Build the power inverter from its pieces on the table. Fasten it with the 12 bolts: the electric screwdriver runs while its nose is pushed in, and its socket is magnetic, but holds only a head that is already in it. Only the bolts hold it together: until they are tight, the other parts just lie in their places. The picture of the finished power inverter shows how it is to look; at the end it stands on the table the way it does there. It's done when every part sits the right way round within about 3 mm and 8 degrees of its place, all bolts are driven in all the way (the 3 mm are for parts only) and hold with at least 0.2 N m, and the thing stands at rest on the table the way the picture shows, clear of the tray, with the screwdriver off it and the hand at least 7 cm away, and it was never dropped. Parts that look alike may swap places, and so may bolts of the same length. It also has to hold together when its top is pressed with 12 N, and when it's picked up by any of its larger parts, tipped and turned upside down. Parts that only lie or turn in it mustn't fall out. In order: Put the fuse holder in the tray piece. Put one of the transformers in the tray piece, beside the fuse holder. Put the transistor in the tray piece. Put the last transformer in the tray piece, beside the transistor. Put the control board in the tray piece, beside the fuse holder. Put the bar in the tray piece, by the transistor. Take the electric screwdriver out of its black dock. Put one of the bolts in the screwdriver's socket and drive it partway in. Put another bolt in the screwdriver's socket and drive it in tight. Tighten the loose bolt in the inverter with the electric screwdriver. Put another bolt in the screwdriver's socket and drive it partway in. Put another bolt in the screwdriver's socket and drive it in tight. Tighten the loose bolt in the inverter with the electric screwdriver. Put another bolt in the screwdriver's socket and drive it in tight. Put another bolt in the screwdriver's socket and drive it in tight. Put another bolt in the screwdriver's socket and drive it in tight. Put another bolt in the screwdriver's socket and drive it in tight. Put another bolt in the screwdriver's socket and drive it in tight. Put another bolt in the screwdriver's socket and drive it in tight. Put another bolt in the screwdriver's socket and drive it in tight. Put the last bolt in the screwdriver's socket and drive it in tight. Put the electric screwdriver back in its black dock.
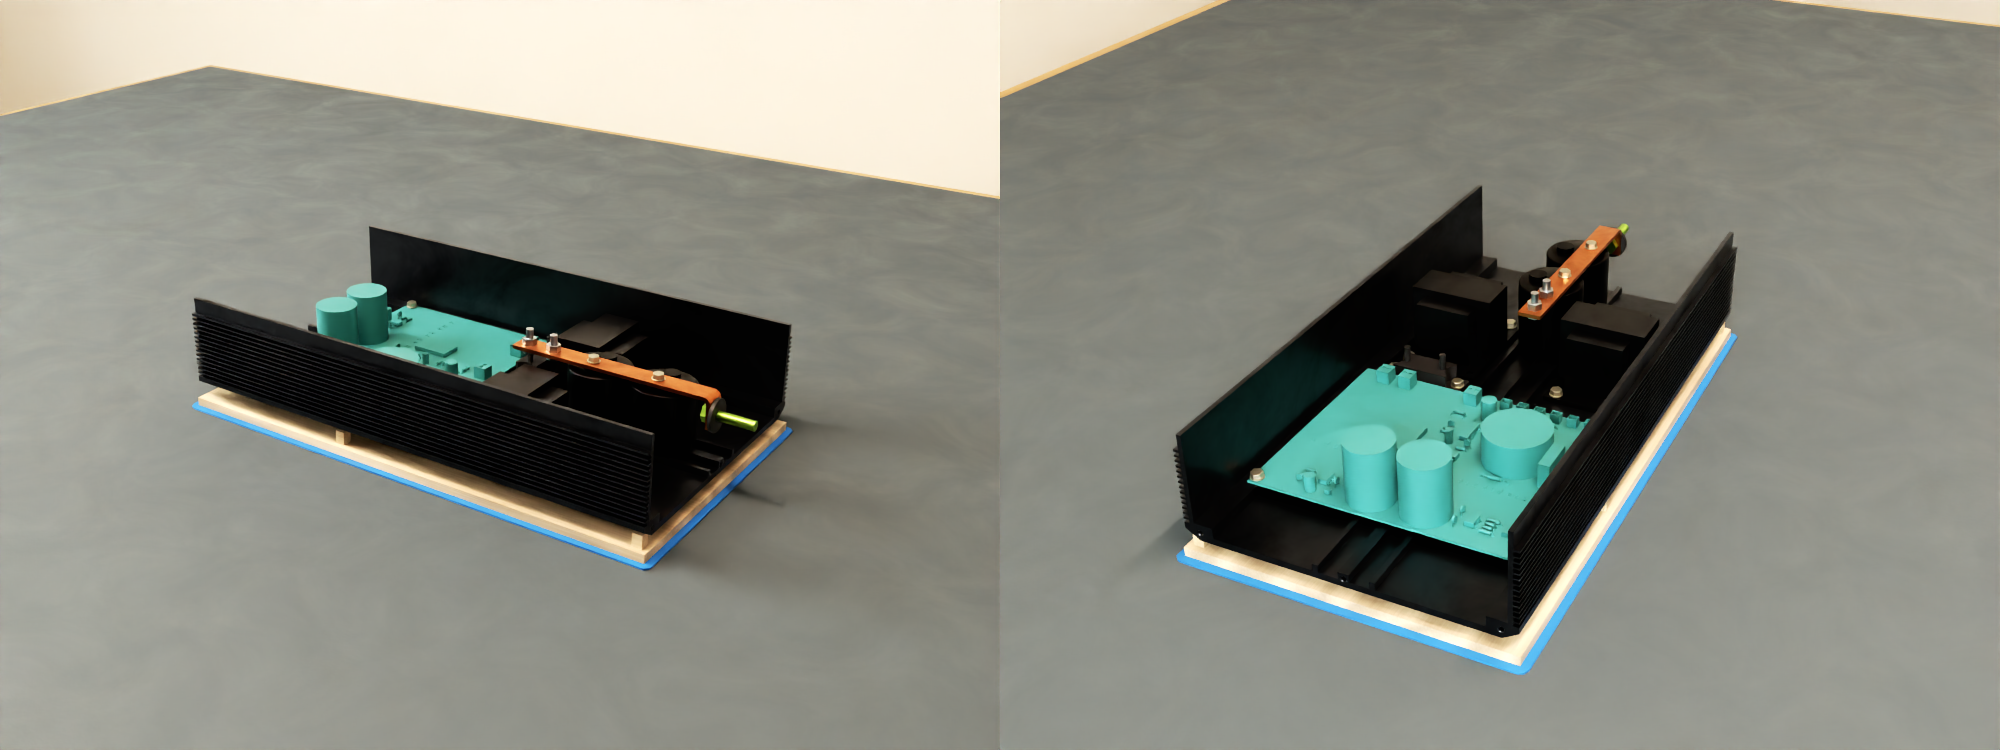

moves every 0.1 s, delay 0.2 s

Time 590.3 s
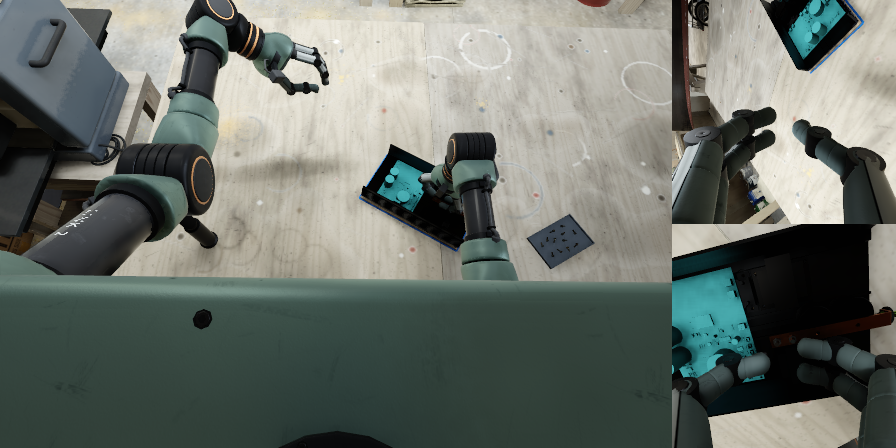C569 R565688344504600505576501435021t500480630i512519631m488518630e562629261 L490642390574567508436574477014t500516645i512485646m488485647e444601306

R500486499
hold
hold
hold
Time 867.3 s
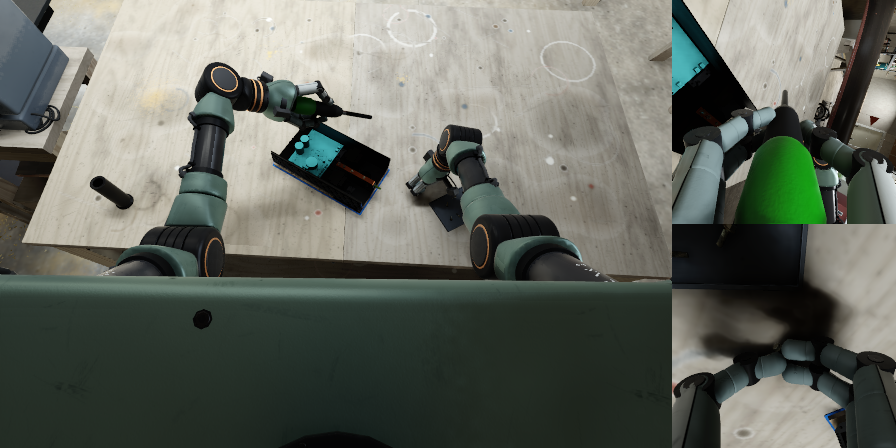C569 R560711363487599506416493446000t500493629i512506629m488505630e564617288 L493653381579555529549417526020t500520645i512484646m488483646e445620284

Rt500504498i500497499m500496498
Rt500501500i500499501m500499500
Ri500500501
R500497498i500499501
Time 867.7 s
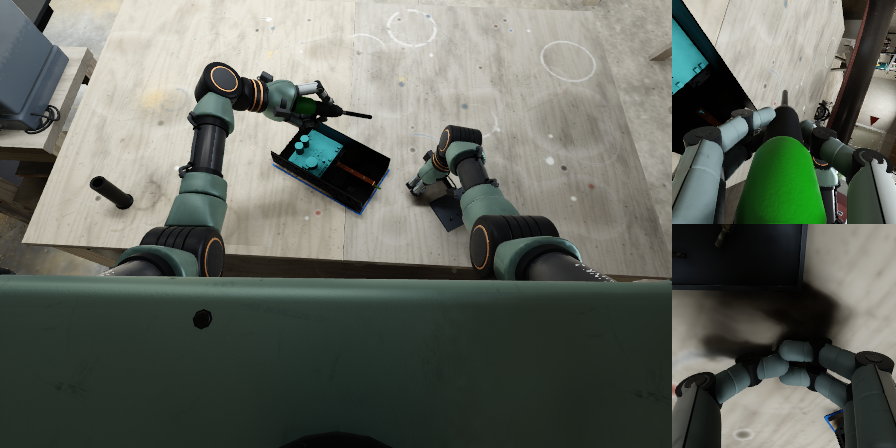C569 R560712362487599506416493446000t500495628i512505628m488503629e564617288 L493653381579555529549417526020t500520645i512484646m488483646e445620283

R500494498
R500488498
R500481498
R500478498
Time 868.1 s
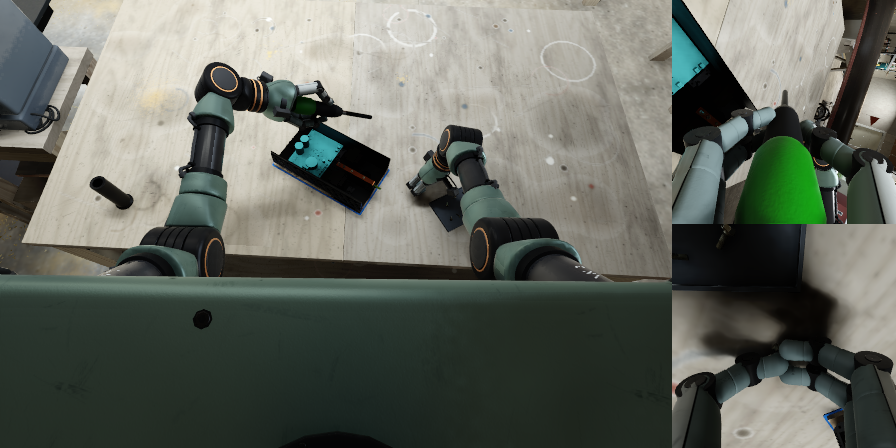C569 R560710362487599506416493446000t500494628i512505630m488503630e564619285 L493653380579555529549417526020t500520645i512484646m488483646e445620283

R500478499
R499483499
R499491499
hold
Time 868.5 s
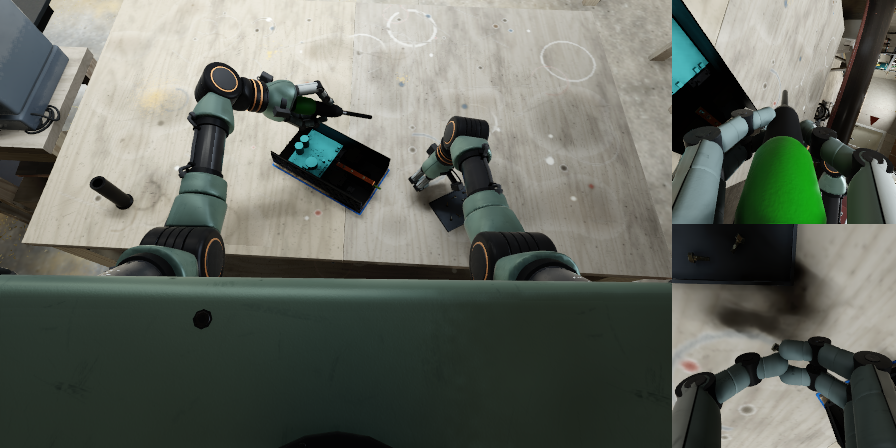C569 R560701362487599507416493446000t500494628i512504630m488503630e565621282 L493653381579555529549417526020t500520645i512484646m488483646e445620283

hold
hold
hold
hold
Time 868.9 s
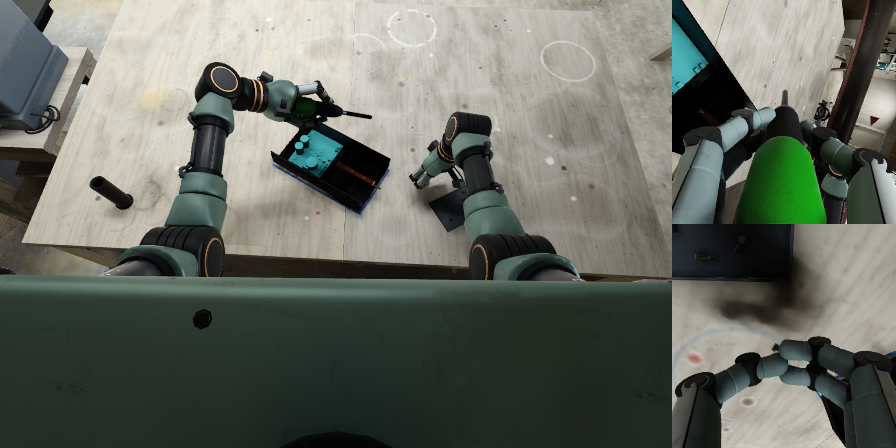C569 R560700362487599506416493446000t500494628i512504630m488503630e565621282 L493653380579555529549417526020t500520645i512484646m488483646e445620283

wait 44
R500499499500501500500
R498498501500505501500
R496496504500512503500
R492493508498522507500
R489490512497532510500
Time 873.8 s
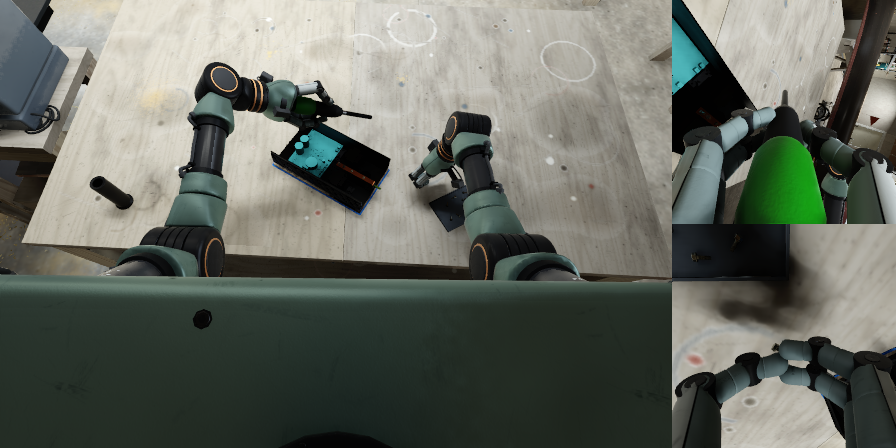C569 R559700363486599507412491454000t500494628i512504630m488503630e565621282 L493653380579555529549417526020t500520645i512484646m488483646e445620283

R487487515495539512500
R485487516494542514500
R485487516492542515500
R485486516490543516500
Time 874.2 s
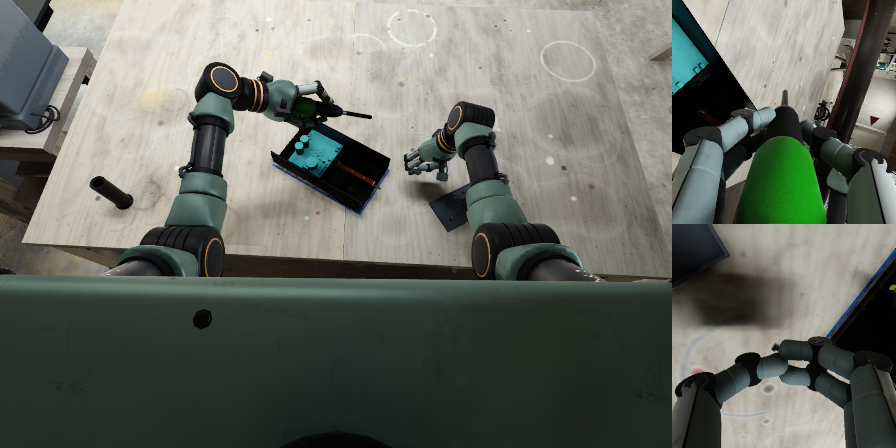C569 R553696370474596511404473507000t500494628i512504630m488503630e565618286 L493653380578555529549417526020t500520645i512484646m488483646e445620283

R485486516489542516500
R485487516488542516500
R485487517487542516500
R485487516486540517500
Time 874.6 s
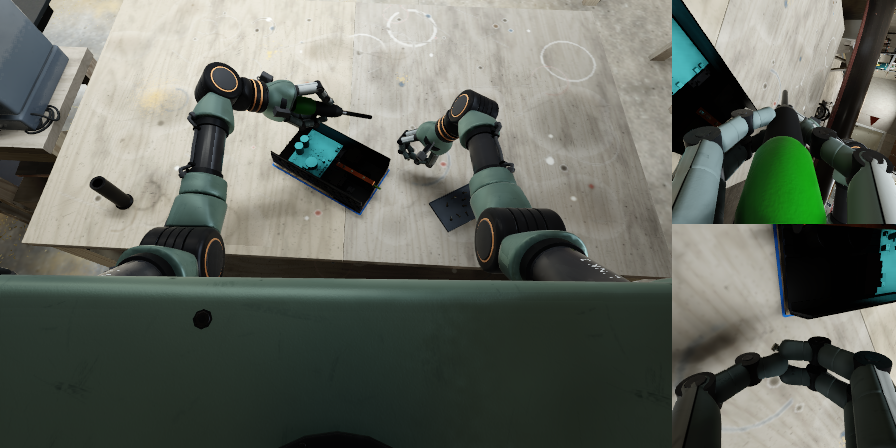C569 R547690378461590517436460566000t500494628i512504630m488503630e566615291 L493653380578555529549417526020t500520645i512484646m488483646e445620283

R485486516484539518500
R485487514483538518500
R485487516482539519500
R485488516481538519500
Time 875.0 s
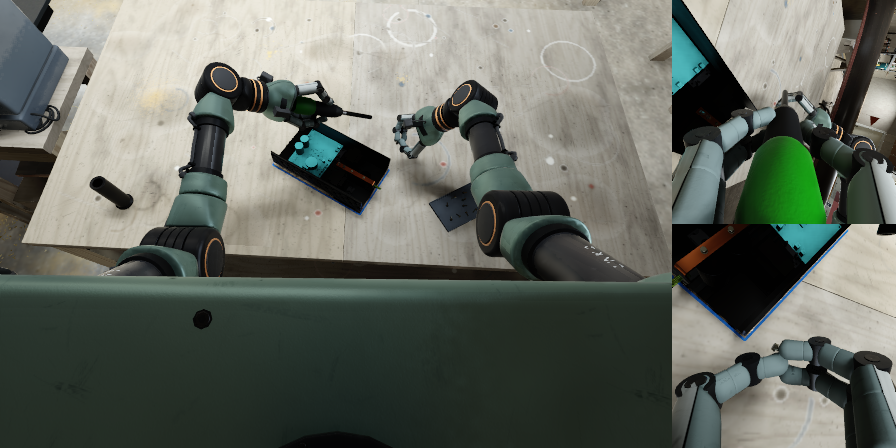C569 R540685385450584523495471596000t500494628i512504630m488503630e565611296 L493653380578555529549417526020t500520645i512484646m488483646e445620283

R486489514483533518500
R487490512484529516500
R492492507488521512500
R495494503493513507500
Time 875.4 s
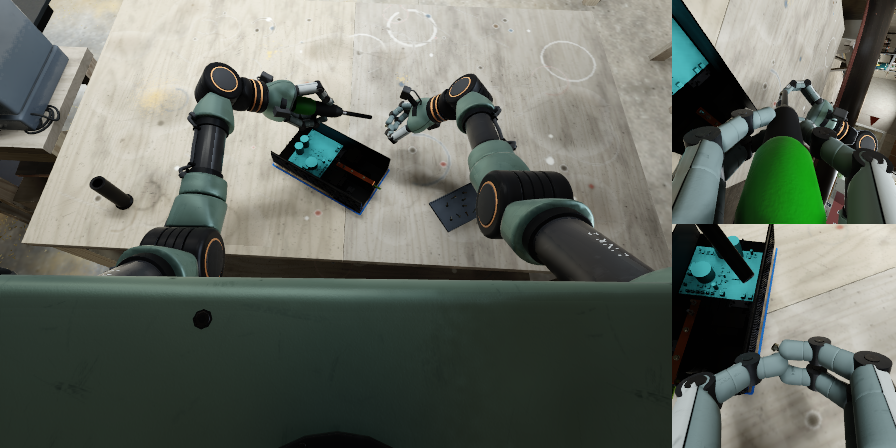C569 R534681393442576529548503588000t500494628i512504630m488503630e564606301 L493653380578555529549417526020t500520645i512484646m488483646e445620283

R498497499497506503500
hold
hold
R500498498500500500500
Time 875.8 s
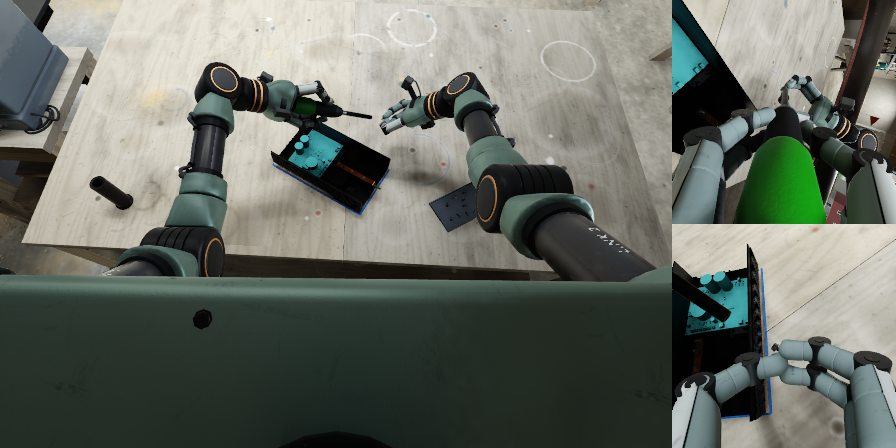C569 R532680394440574531558513581000t500494628i512504630m488503630e564606301 L493653380579555529549417526020t500520645i512484646m488483646e445620283

hold
R500498498
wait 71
R498496497 L500498499499499500500
R495494496500500501500 L500498498497498499500
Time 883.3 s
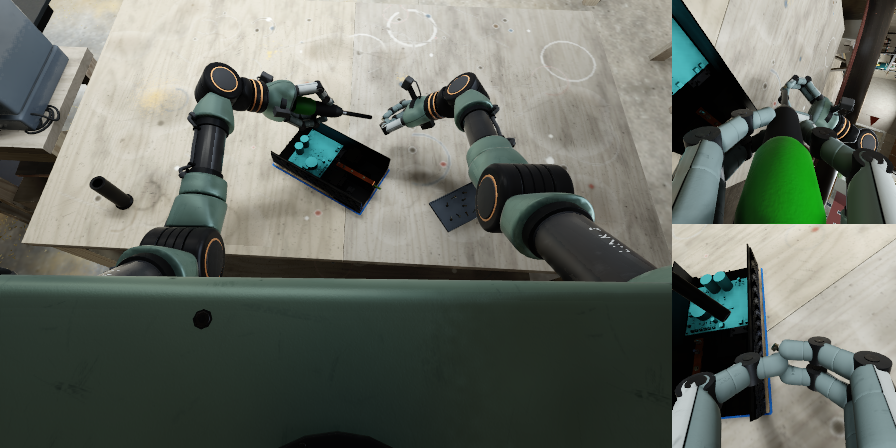C569 R533680394440574531558513581000t500494628i512504630m488503630e564605302 L493653380579555529549417526020t500520645i512484646m488483646e445620283

R490491494 L500498498494496498500
R486488493500499502500 L499498498490494497500
R486489493 L499498499488492496500
R489491494 L499498499487491495500
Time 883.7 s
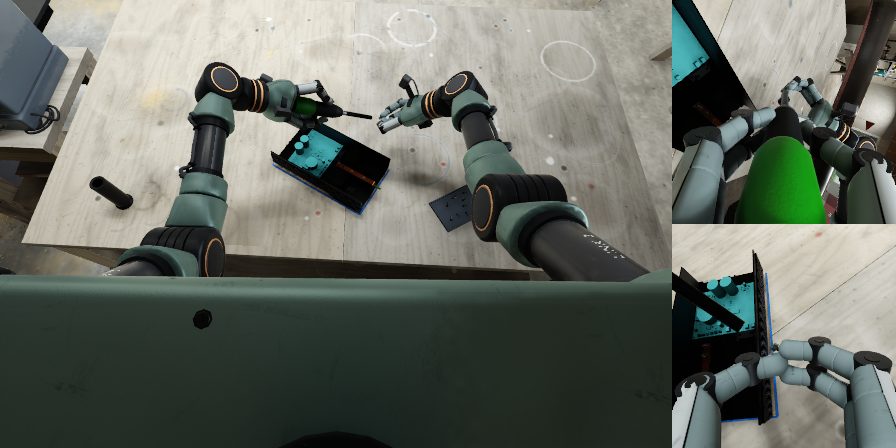C569 R529677393439573531557514581000t500494628i512504630m488503630e562609298 L493653380578555528545418536020t500520645i512484646m488483646e445620283

R493494495500500501500 L500498499487491495500
R496496497 L500498499489492496500
L500498499492495497500
L500499498495497499500
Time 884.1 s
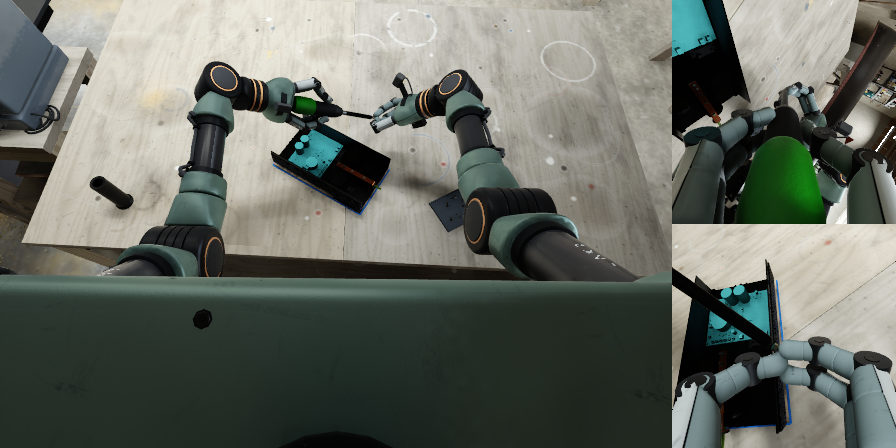C569 R525675391438572530557515581000t500494628i512504630m488503630e561611296 L493653380579555528533424556020t500521645i512484646m488483646e445620284

hold
R500498498
hold
L500498499
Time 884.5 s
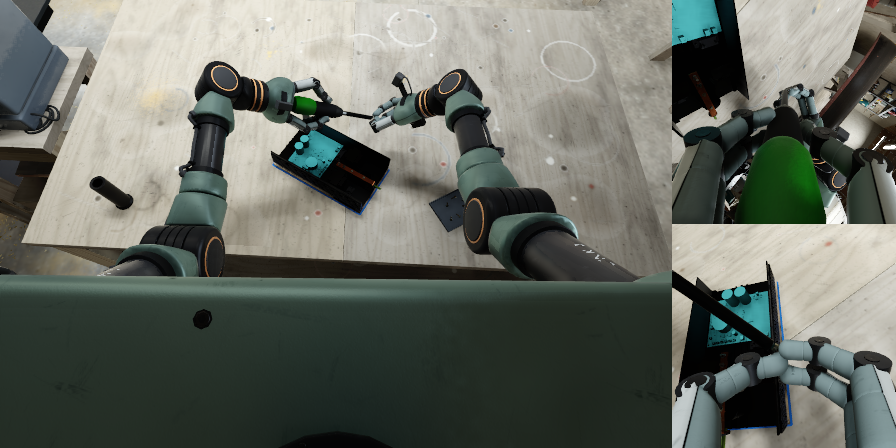C569 R525675391438572530557515581000t500494628i512504630m488503630e561611296 L493653380578556527531427560020t500521645i512484646m488483646e445620284

L500498499500500499500
hold
hold
hold
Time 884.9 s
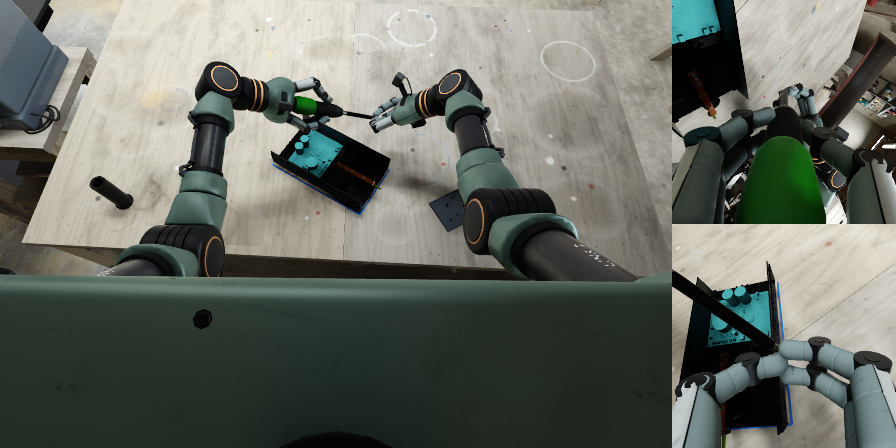C569 R525675391438572530557515581000t500494628i512504630m488503630e561611295 L493653380579555527530426561020t500521645i512484646m488483646e445620284

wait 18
R499499498
R498500497
R497500497
hold
R498498498
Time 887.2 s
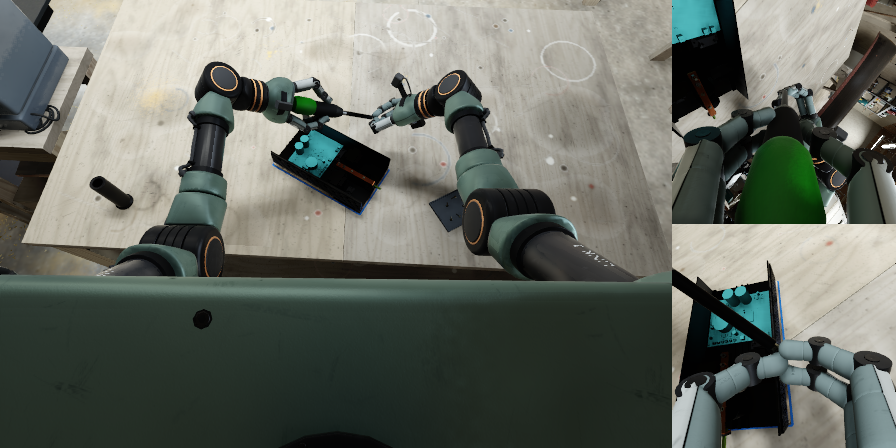C569 R525675391438572530557515581000t500495628i512504630m488503630e561612295 L493653380579555527530426561020t500521645i512484646m488483646e445620284

L500498498499499500500
L500498498498498500500
R499499498 L500498498498499499500
R499498498 L499498499498499499500
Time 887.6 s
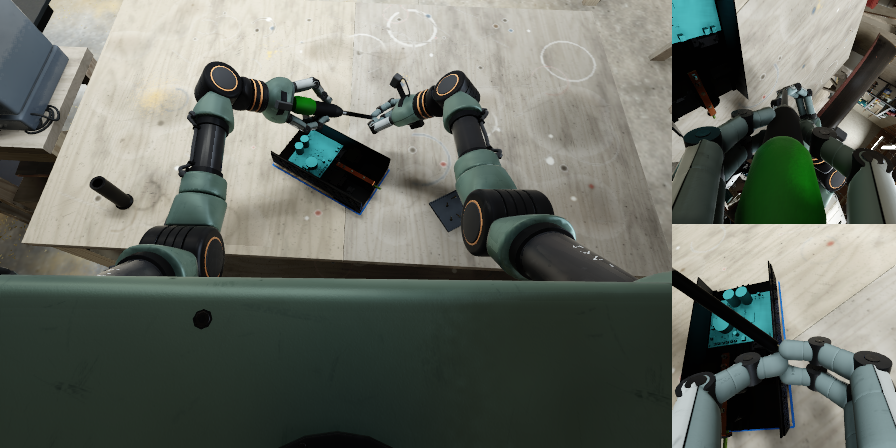C569 R524675391438572530557515581000t500495628i512504630m488503630e560612295 L493653380579555528529427562020t500521645i512484646m488483646e445620283

hold
R500497498 L500498499498499500500
L500498499498498499500
R500498498 L501498499498498499500
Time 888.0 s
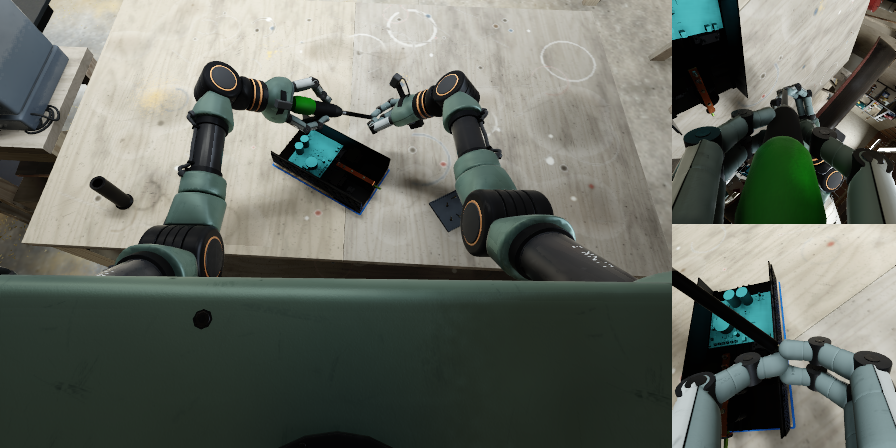C569 R524675391438572530557515581000t500495628i512505630m488503630e560612295 L492653380579555527528429565020t500521645i512484646m488483646e445620284

hold
R499498498 L500498498499499499500
L499498498498499499500
R499498498 L499498498498499499500
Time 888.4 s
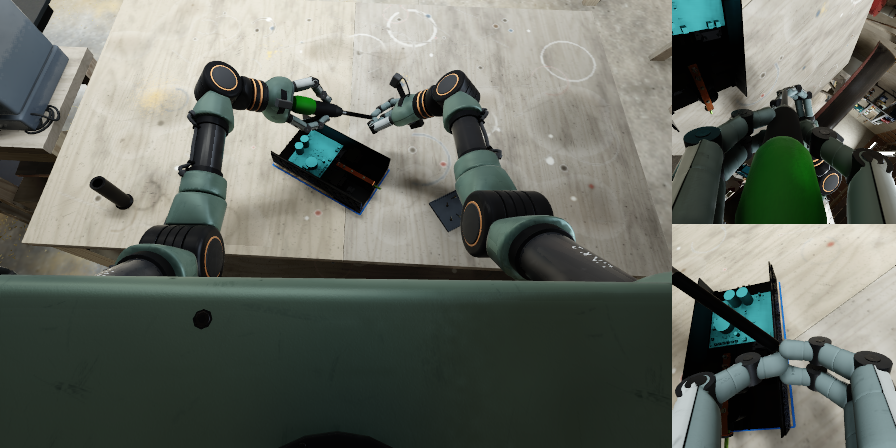C569 R524675391438572530557515581000t500495628i512505630m488503630e560612295 L492653380579555527525430567020t500520645i512484646m488483646e445620284

L500498499498499500500
R499499498 L500499499498498500500
L501498498499499499500
L500498498499499499500
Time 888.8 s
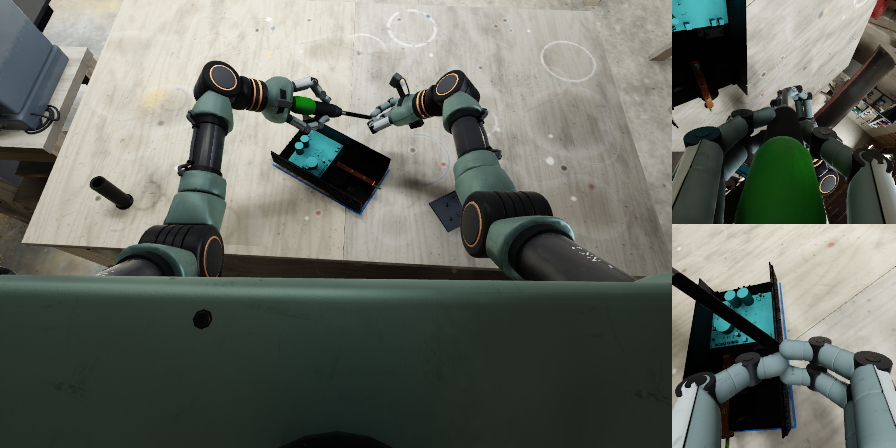C569 R524675391438572530557515581000t500495628i512505630m488503630e560612295 L492653380579556527524432570020t500520645i512484646m488483646e445620284

Rt500502499i500498499m500498499
Rt500503499
Rm500497499
Rt500504498i500497498
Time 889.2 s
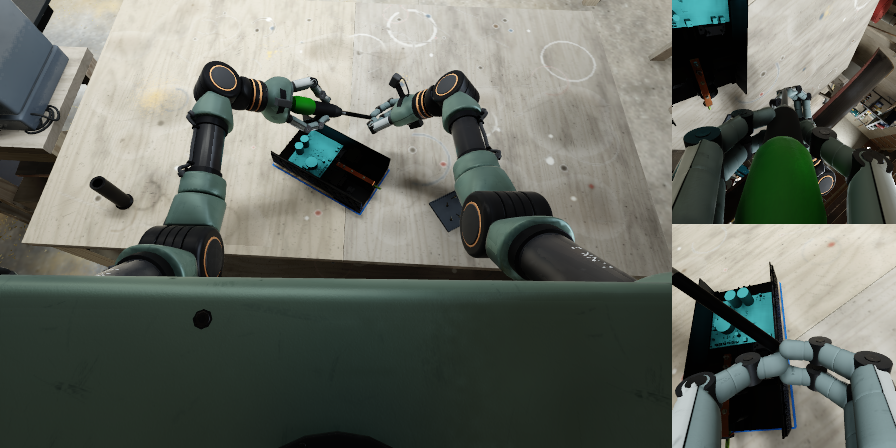C569 R524675390438572530557515581000t500495628i512505630m488503630e560612295 L492653380579555527523433571020t500520645i512484646m488483646e445620284

Rm500496498
hold
Rt500502499i500497499m500498499
R501499498t500501499i500498499
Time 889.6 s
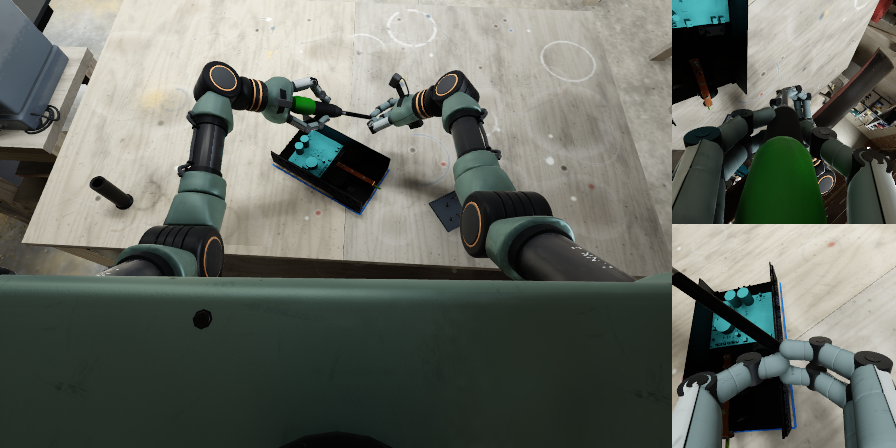C569 R524675390438572530557515581000t500496628i512505630m488503630e560612295 L492653380579555527523433571020t500520645i512484646m488483646e445620284

R501500498m500499500
R502500498t500501500i500499500
R503499499t500501500
R503499500t500500501m500499500
R502499500
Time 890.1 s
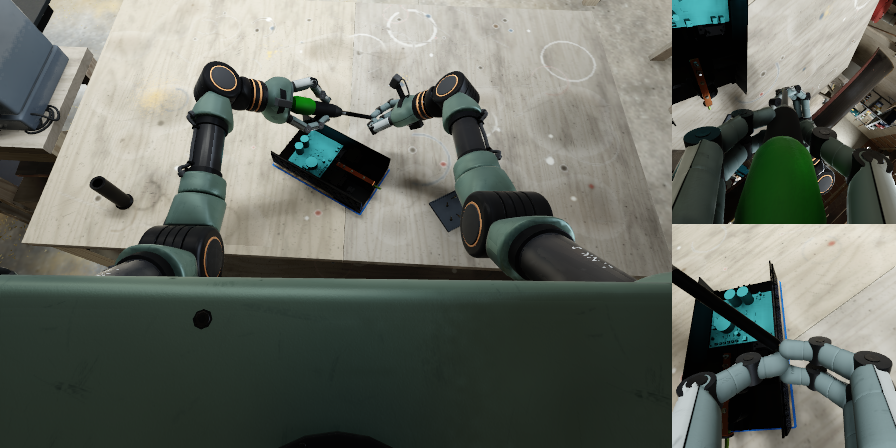C569 R524675390438572530557515581000t500495629i512505630m488503631e560612295 L492653380579555527523433571020t500520645i512484646m488483646e445620284

hold
hold
hold
hold
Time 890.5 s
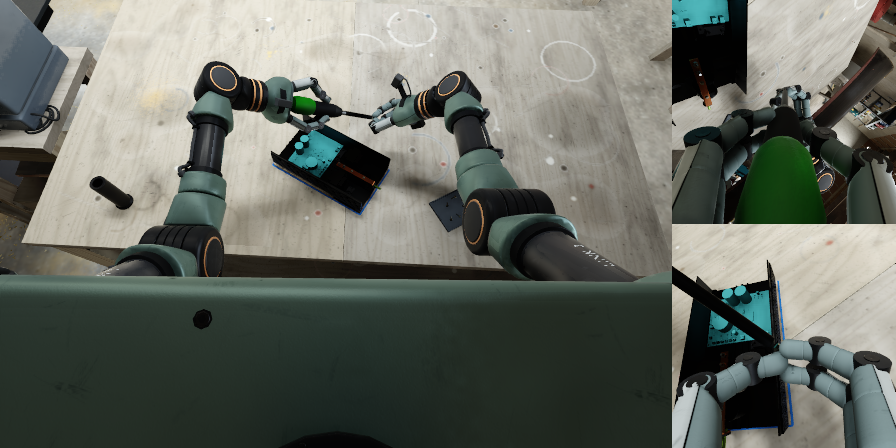C569 R525675391438572530557515581000t500494630i512505631m488503631e561611295 L492653380579555527522433571020t500520645i512484646m488483646e445620284

Rm500499499
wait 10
R501499498
R502500498
hold
hold
R500498499
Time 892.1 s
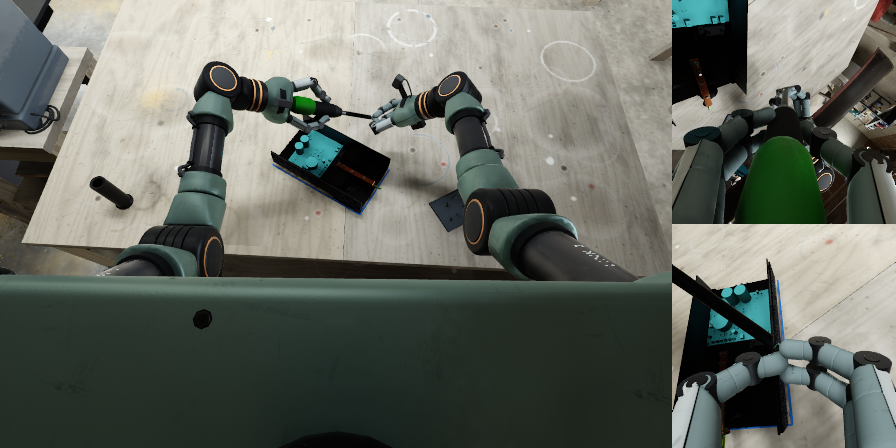C569 R525676391438572530557515581000t500494630i512505631m488503631e561611295 L492653380579555527522433571020t500520645i512484646m488483646e445620284

hold
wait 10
Rt500502499i500498499m500498499
Rt500503498i500497498m500497498
R503500499
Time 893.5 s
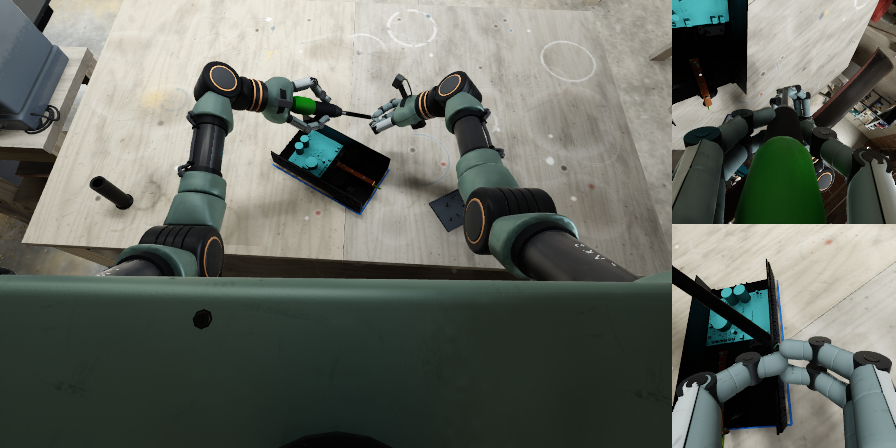C569 R525676391438572530557515581000t500495630i512505631m488503631e561611296 L492653380579555527522433571020t500520645i512484646m488483646e445620284

R509504501
R514508504
R517510505
R514508504
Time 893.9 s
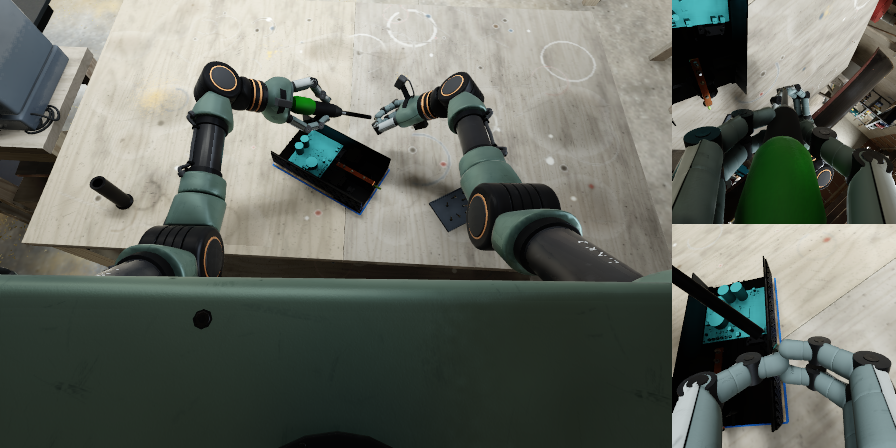C569 R529678392438572530557515581000t500495629i512504630m488503630e563608299 L492653380579555527522433571020t500520645i512484646m488483646e445620284

R508503501 Lt500468483
L500498498
hold
hold
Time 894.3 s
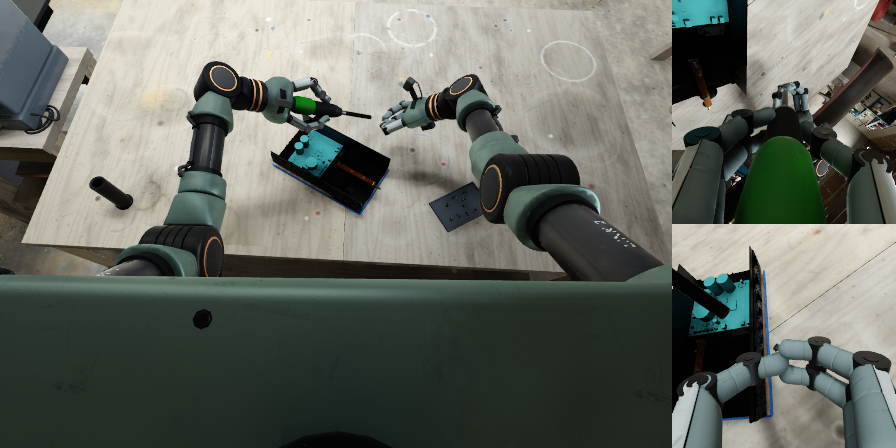C569 R532681394438572530557515581000t500495629i512504630m488503630e565603304 L492653380579555527522433571020t500520645i512484646m488483646e445620283

hold
hold
hold
hold
hold
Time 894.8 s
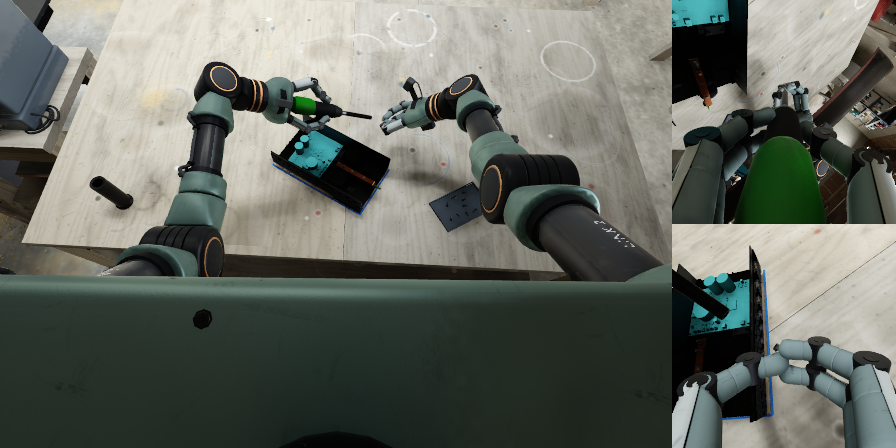C569 R533681394438572530557515581000t500495629i512504630m488503630e565603304 L492653380579555527522433571020t500520645i512484646m488483646e445620283

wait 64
R498496497 L500498499499499500500
R494494496500499500500 L500498499497498499500
R490492494 L500498499495497498500
R487488493501499501500 L499498498492495497500
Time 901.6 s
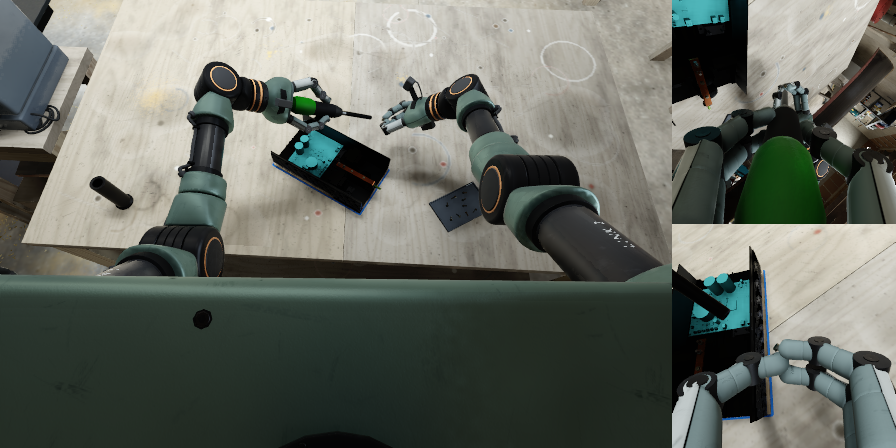C569 R532680394438572530557515581000t500495629i512504630m488503630e564604303 L492653380579555527522434572020t500520645i512484646m488483646e445620284

R486487492 L499498498493495497500
R488490493 L500498499495497498500
R492493495 L500498499497498499500
R496495497
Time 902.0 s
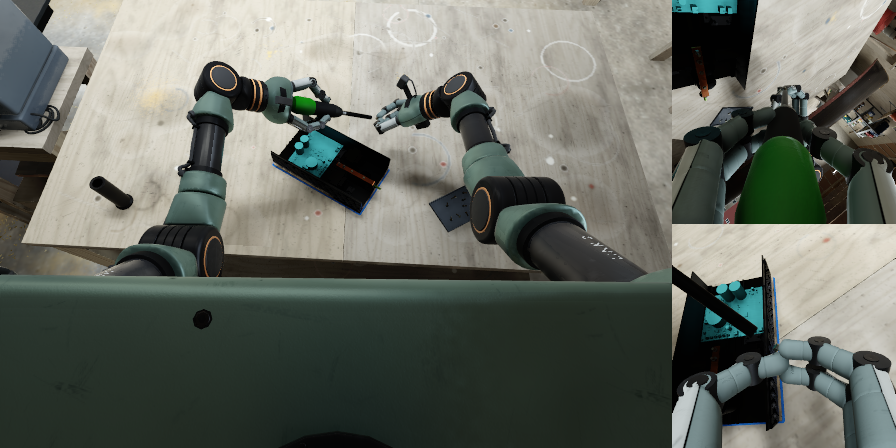C569 R527676392437572530556515582000t500495629i512504630m488503630e562610297 L492653380579555527514440579020t500520645i512484646m488483646e445620284

hold
hold
hold
hold
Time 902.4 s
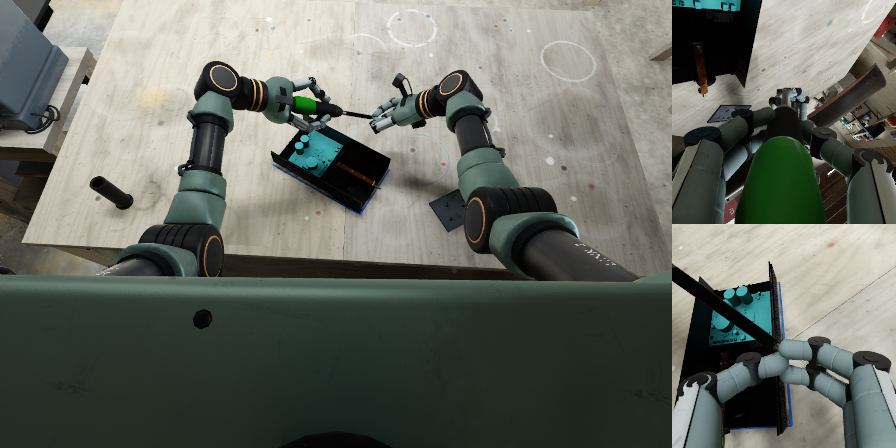C569 R525675391437572530555515582000t500495629i512504630m488503630e561611296 L493653380579555527513442580020t500520645i512484646m488483646e445620284

hold
Rt500502499
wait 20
R499498498
R499497498
R498497497
R498497497
R498498498 L500498499501501501500
